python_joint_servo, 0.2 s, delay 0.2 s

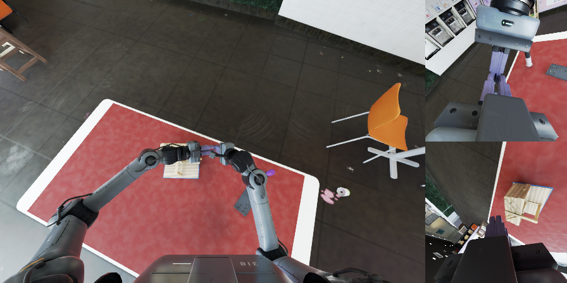R joints -11 -6 -13 115 -29 -65 122, 449 -24 364, 53 42 -74, -82 0 -58, 2. L joints 20 40 -50 103 -32 3 -5, 438 3 377, 26 -89 -37, -82 0 -57, 13. Torso joints 702. Base. Head 0 69. Camera 216 0 1049, 36 0 -93, 0 -100 0
right.servo_j([-0.192, -0.097, -0.219, 2.014, -0.507, -1.143, 2.123])
right.gripper.move(0.002)
left.servo_j([0.348, 0.693, -0.874, 1.793, -0.560, 0.048, -0.082])
left.gripper.move(0.013)
torso.move(0.702)
base.move(0.000, 0.000, 0.000)
head.move(-0.001, 1.200)

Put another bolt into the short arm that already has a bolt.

left.servo_j([0.350, 0.692, -0.874, 1.793, -0.561, 0.047, -0.081])
left.gripper.move(0.000)
head.move(0.001, 1.199)
